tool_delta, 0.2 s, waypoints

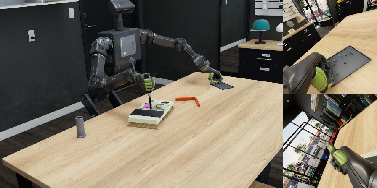R 65 497 1685, 96 -6 -29, -28 14 -95, 0, tips 66 95 80, 22 37 74, 5 32 69, -11 31 68, -28 42 73. L 506 733 2273, 12 96 -24, -96 5 -28, 3, tips 17 -34 105, 18 -60 108, 7 -43 74, -10 -40 66, -21 -39 59. Base. Camera 731, -2 32 95, 100 6 0

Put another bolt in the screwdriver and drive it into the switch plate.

R499524500499499515500t498500500i500502495m500503494r500502496l500500499 L498501503500500500501t500501501i500500500m500500500r500500500l500500500 B500500500
